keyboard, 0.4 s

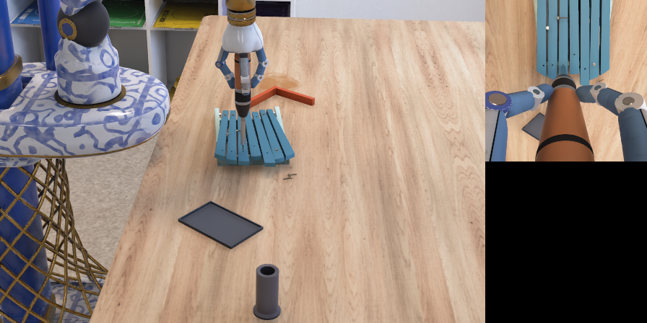R 2 704 1627, 3 100 6, 89 0 -46, 29, tips 0 -25 145, 18 11 144, -17 12 144. Base. Camera 903, 0 48 88, 100 0 0

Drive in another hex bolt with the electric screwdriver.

> f2 x15 index -1 0 0
